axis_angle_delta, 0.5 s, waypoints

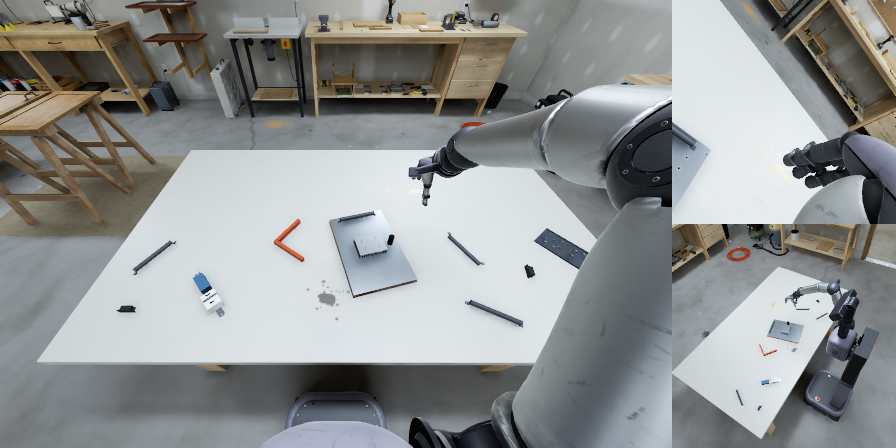R 585 -219 1043, 0 0 -100, 100 0 0, 81, tips 13 -10 103, 18 89 104, 3 89 105, -11 90 102. Base. Head 0 50. Camera 129 -1 1438, 65 0 -76, 0 -100 0

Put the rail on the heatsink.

position: 0.0 0.0 0.0; rotation: 0.11 0.02 -0.99 0.4
base: 2.6 14.8 0.1
